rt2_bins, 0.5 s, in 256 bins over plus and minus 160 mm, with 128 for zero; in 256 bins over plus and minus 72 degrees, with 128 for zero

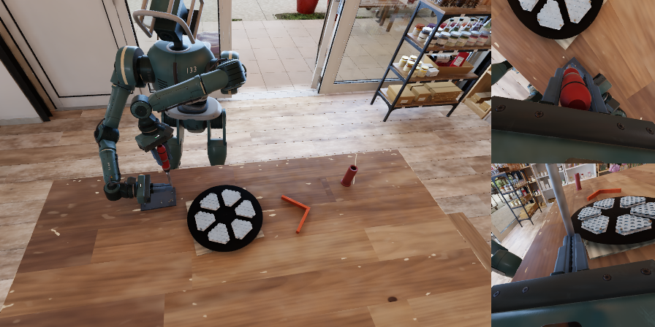R 473 -11 99, -23 96 -14, 97 24 0, 2. L 473 2 272, 17 19 -97, 75 -66 0, 30. Base. Camera 1100 282 983, -66 1 -75, -2 100 4

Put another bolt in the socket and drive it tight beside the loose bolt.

0 128 128 127 129 128 128 217 128 128 128 128 128 128 255 128 128 128
